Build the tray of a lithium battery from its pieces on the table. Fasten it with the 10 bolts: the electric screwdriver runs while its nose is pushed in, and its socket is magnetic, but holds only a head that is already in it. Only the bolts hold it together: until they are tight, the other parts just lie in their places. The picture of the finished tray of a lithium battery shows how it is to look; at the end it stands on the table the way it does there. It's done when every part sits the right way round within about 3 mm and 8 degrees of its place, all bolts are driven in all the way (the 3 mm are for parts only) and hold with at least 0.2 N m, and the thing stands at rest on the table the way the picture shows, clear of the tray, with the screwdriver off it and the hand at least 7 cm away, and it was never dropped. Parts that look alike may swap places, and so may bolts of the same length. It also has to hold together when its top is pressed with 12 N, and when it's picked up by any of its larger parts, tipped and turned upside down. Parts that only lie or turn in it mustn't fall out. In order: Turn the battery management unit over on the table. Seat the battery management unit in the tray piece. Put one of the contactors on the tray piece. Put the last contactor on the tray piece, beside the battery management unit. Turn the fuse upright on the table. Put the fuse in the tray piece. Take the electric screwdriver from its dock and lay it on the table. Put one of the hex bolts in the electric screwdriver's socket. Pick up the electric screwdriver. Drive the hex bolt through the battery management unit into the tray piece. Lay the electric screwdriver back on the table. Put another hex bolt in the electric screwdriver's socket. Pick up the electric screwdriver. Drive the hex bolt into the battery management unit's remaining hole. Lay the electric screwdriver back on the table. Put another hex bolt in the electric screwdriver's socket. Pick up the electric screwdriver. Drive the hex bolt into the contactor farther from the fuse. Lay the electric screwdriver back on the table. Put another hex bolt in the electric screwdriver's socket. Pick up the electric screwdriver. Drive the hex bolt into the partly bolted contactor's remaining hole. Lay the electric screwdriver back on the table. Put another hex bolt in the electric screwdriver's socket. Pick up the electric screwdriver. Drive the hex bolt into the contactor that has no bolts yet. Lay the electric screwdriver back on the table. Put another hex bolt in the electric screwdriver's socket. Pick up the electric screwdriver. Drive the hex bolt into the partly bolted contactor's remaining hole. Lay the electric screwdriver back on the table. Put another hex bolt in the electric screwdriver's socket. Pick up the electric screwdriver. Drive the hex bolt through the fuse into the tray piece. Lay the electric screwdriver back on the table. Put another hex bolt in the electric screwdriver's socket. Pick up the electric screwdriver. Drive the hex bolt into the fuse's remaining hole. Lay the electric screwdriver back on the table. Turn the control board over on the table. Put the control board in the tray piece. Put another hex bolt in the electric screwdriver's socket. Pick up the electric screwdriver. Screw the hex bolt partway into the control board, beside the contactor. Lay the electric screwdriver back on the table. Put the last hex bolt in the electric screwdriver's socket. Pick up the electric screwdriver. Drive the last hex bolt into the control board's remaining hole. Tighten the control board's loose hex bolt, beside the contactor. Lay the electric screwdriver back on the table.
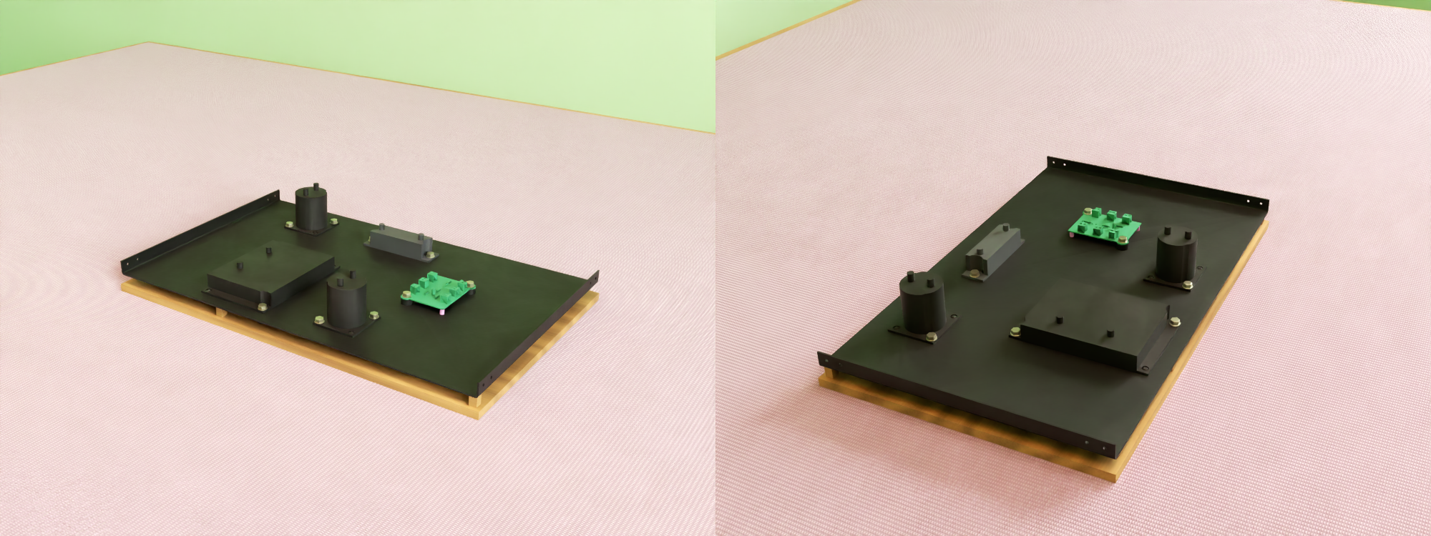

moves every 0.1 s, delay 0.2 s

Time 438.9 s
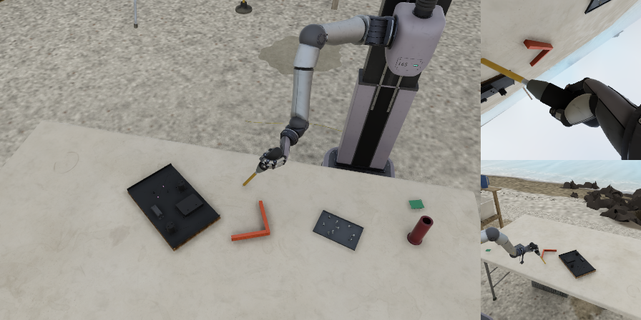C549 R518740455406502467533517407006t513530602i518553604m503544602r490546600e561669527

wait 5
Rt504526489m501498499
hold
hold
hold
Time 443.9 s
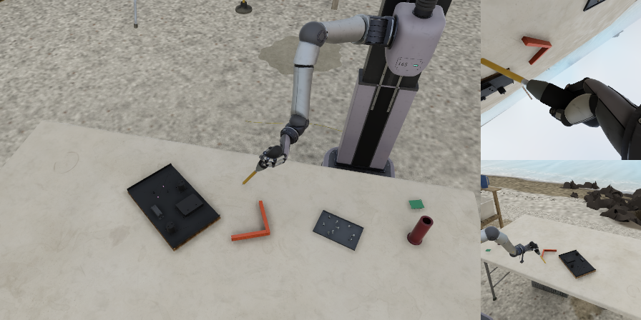C549 R518738455406502467533517407006t513530603i518552604m504544601r490545598e561668528

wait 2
R500498501500500499500t504525489
R492497502499500494500e495500510
R483496502499501487500
R476495503498501482500
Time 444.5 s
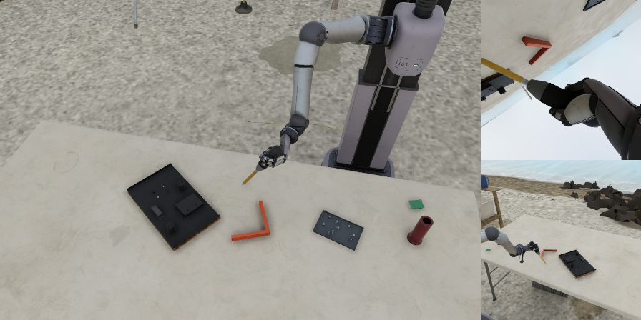C549 R517738455406503467533516407006t513530603i518552604m504544601r490545598e561668529

R472494504498500480500
R472494504498500480500
R472493503499499480500
R473492502499499480500
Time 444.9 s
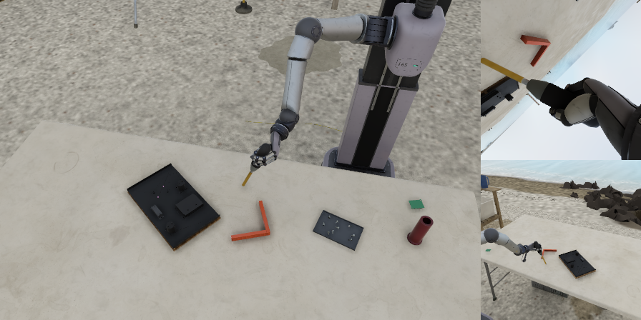C549 R508738456409523467536506407006t513530603i518552604m504544601r490545598e557667536

R474492504499499481500
R481493505499500487500
hold
R498497502
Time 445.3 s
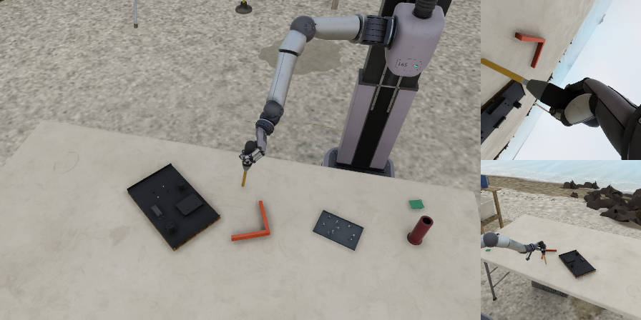C549 R498737456416542465537497407006t513530603i518552604m504544601r490545598e554671543

hold
Ri498473486
hold
hold
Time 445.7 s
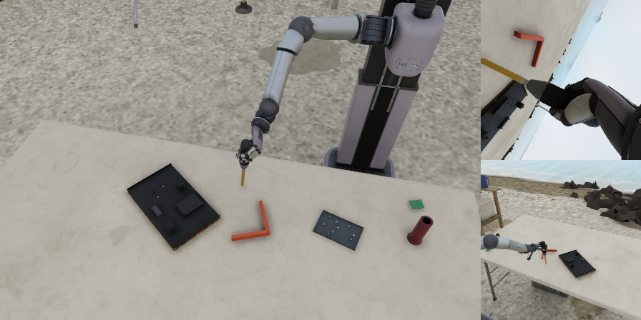C549 R497737457417544465537496407006t513530603i518552604m504544601r490545598e554671544

R502499501
R503501500t503525489
R503503500
R502504500
R502503500
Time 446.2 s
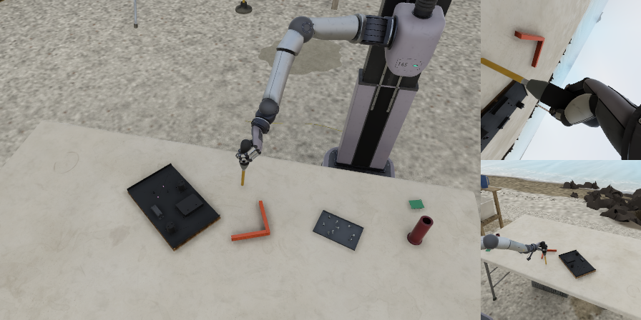C549 R498737457417544465537496407006t513530603i518552604m504544601r490545598e554672543

R502503500
R503503501
R502497501
R501497501
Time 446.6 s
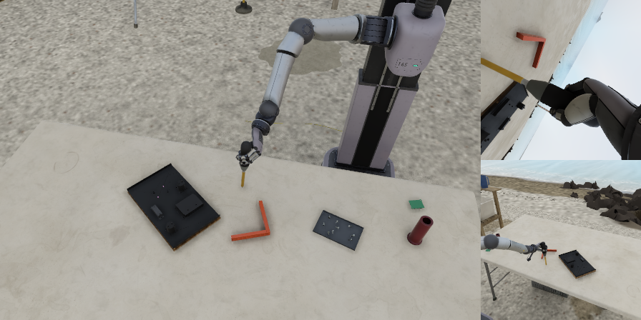C549 R498739456417543465537496407006t512530603i518552604m504544601r490545598e554673542

hold
hold
hold
hold
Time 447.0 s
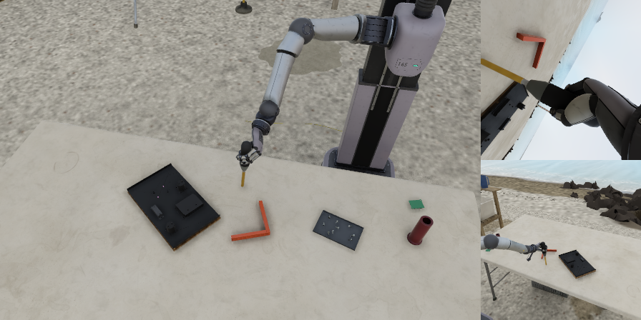C549 R498738456417544465537496407006t513530603i518552604m504544601r490545598e554672543

hold
hold
hold
hold
hold
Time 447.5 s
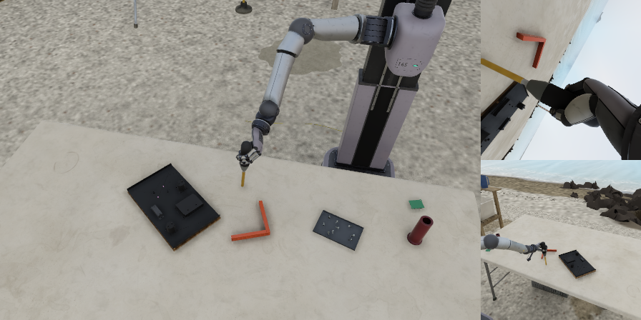C549 R498738456417543465537496407006t513530603i518552604m504544601r490545598e554672543

Rt504525489
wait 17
R501499501t502513496i499485495m500499500
Rt499500500i500499500m500499500
Rt500499500i500501500m500502500r500502500
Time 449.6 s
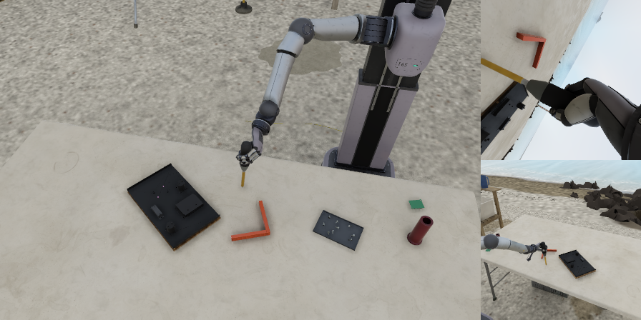C549 R498738456417543465537496407006t513529603i518552604m504544601r490545598e554672543

Rt500499500i500502500m500503500r500503500
Rt500498500i500502500m500504500r500505501
Rt500493500i500506500m500511501r500510502
Rt500491501i499509501m500513503r499511503
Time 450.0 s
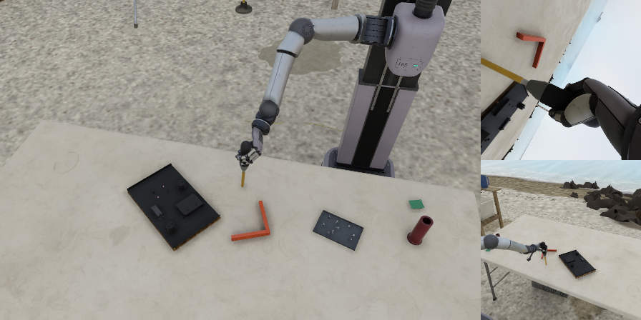C549 R498738457417543465537496407012t512526603i519556605m504547602r490548598e554672543

Ri499507501r499510503
Ri499501500m500507502r499506502
Rr500504501
R501499500499500502500
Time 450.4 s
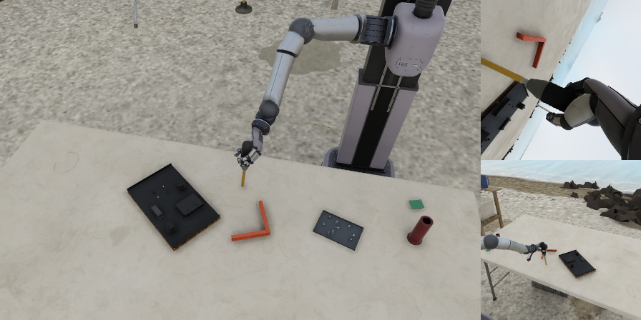C549 R498738457417544465537496407031t512518604i518563605m504559605r489560602e554672543

R499501498499500505500
R498502497498500508500
R497503496498500510500
R496503496497500510500
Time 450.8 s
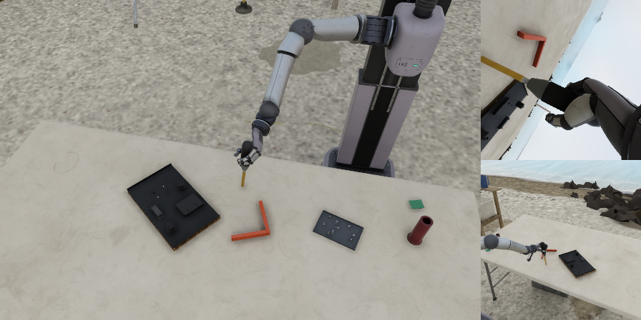C549 R497739456415539465537496407032t512517604i518561605m504561605r490562602e554673541

R496503496497500510500
R496503496497500510500
R496503495498500511500
R497502496498500509500
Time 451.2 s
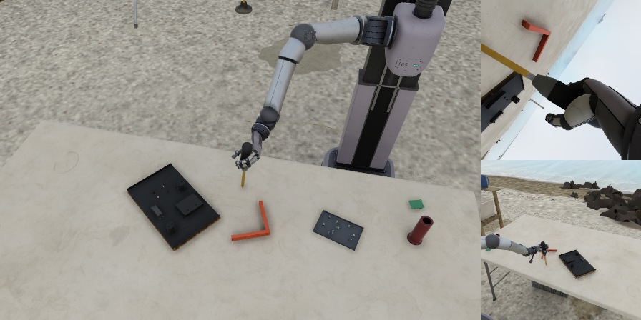C549 R495740455411528464537498407032t512517604i518561605m504561605r490562602e555676537

hold
R500500500
hold
Rt500505500i500496500m499496500r500495500
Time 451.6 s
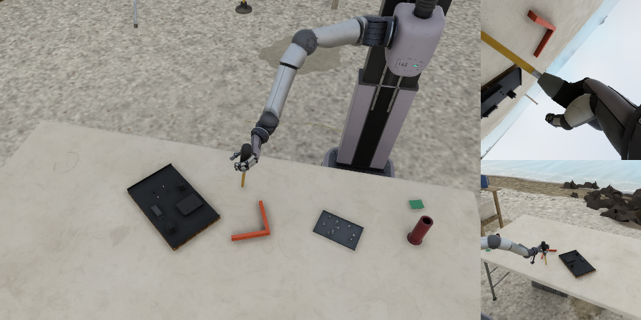C549 R494740453409520463537499407032t512517604i518561605m504561605r490562602e556678534

hold
Rm500496500r500495500
Rt500504500i500496500m500496500r500495500
Rt500503500m500496500r500495500
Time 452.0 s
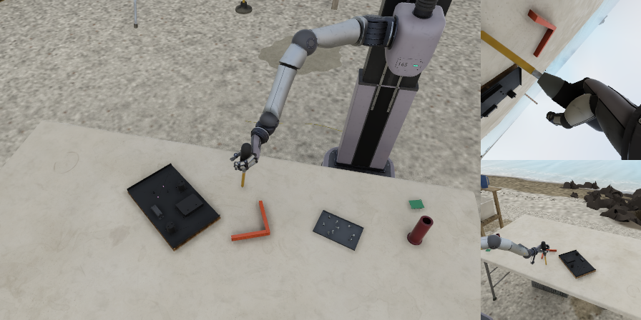C549 R494740454409520463537499407024t512521604i518558605m503557605r490557602e556678534

Rt500503500i500496500m500496500r500495500
Rt500503500i500496500m500496500r500495500
Rt500503500i500496500m500496500r500495500
Rt500504500i500496500m500496500r500495500
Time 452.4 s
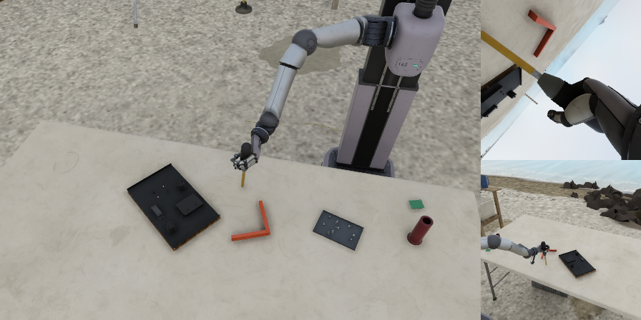C549 R494740454409520463537499407017t513524604i518554605m503553605r490552602e556678534

Rt500504500i500496500m500496500r500495500
Rt500504500i500496500m500496500r500495500
Rt500504500i500496500m500496500r500495500
Rt500499500i500501500m500496500r500500499
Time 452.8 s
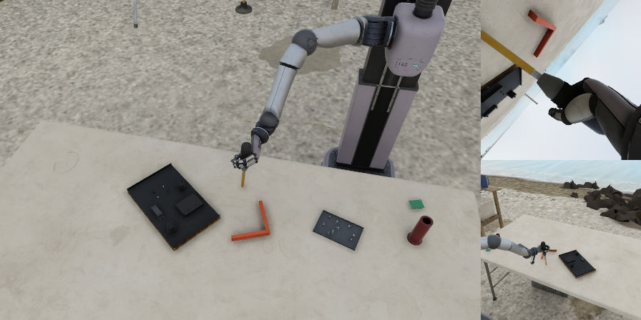C549 R494740454409520463537499407007t513528604i518549605m503548605r490545602e556678534

Rm500496500r500501500
Rt501508498i500496499m500499500r500499500
Rt502522491i499487495m500496497r500498499
Rt504533483i499480491m501493495r501495498
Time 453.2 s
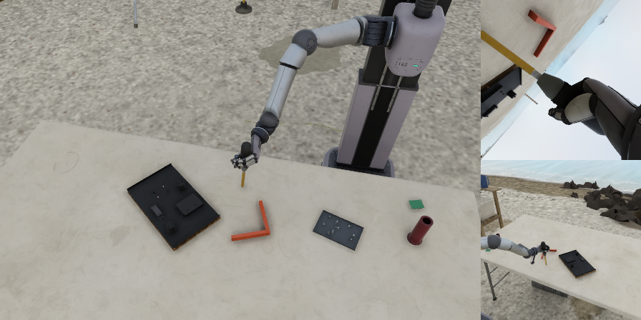C549 R494740454409520463537499407005t513528604i518549605m503544605r489545602e556678534

Rt505532481i499481490m501492495r501494497
Rt504527485
Rt504525486m500496498
hold
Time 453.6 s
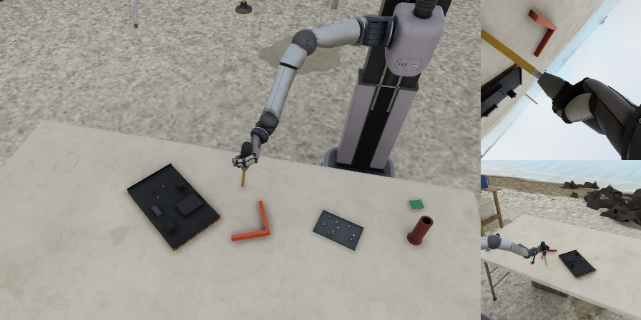C549 R494740454409520463537499407000t513537601i517543603m504539602r490540600e556678534

Rt504526485
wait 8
Rt504525486
hold
hold
hold
hold
hold
hold
Ri499483491
hold
hold
R501496500
R502481501
R503463501
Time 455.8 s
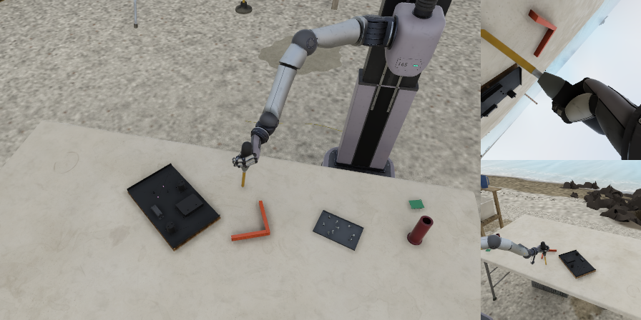C549 R494740454409520463537499407000t513537601i518543603m504539602r490540600e556678534

R502449501
R502447502e497473524
R501462502
R501479502
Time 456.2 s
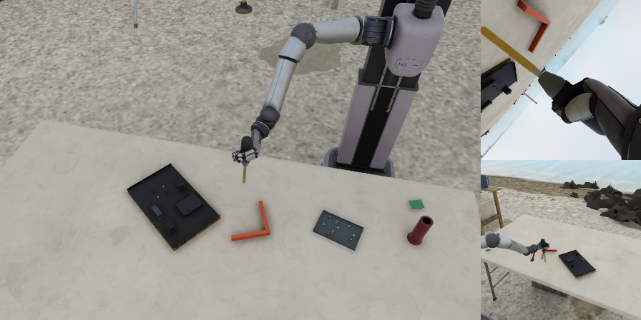C549 R494729454409520463537499407000t513537601i518543603m504539602r490539600e555670540

hold
hold
R502498500t503525487
hold
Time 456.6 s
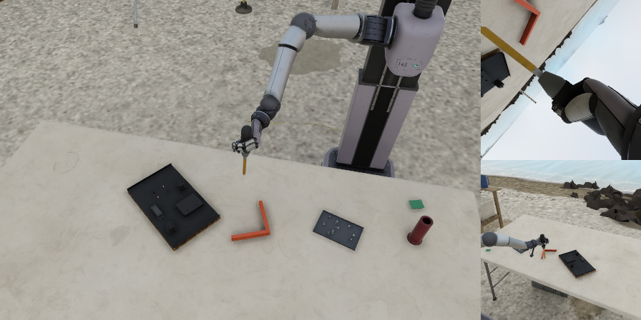C549 R494722454409520463537499407000t513537601i518543603m504539602r490539600e555668543

hold
B500498501
B499495503
B497490505
B496484507
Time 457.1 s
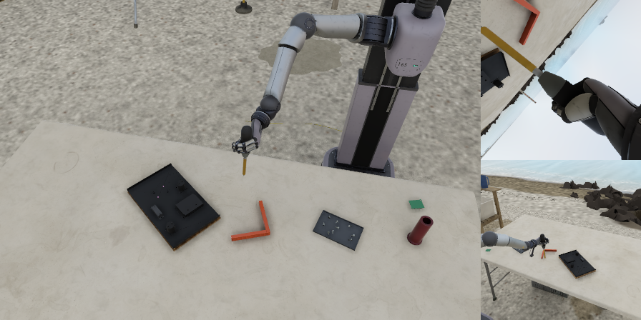C549 R494722453409520463538499407000t513537601i518543603m504539602r490539600e554668543

B495479509
B494474511
B493469514
B492465516
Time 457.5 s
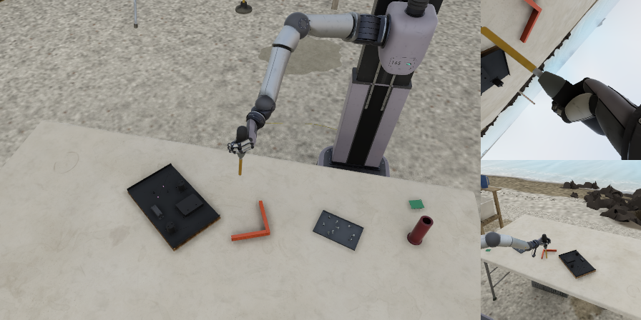C549 R489722453410520461540499408000t513537601i518543603m504539602r490539600e547668544

B491461518
B490456520
B490452522
B489449523
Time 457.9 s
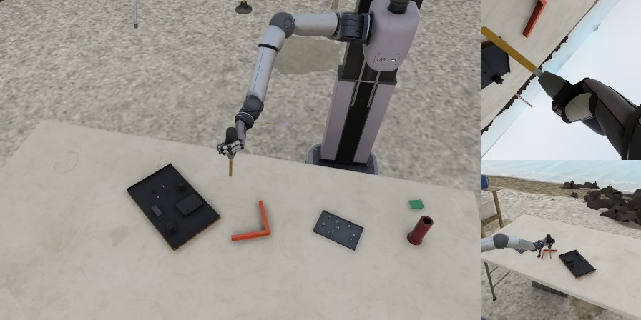C549 R480722451413520456545499411000t513537601i518543603m504539602r490539600e532668545

B488446525
B487442527
Rt503524487 B487439528
B487436528
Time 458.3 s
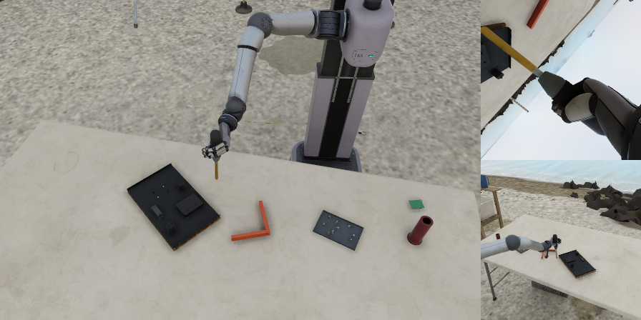C549 R467722447416520449552499414000t513537601i518543603m504539602r490539600e512668545

B486434530
B485432531
B485431531
B485430532
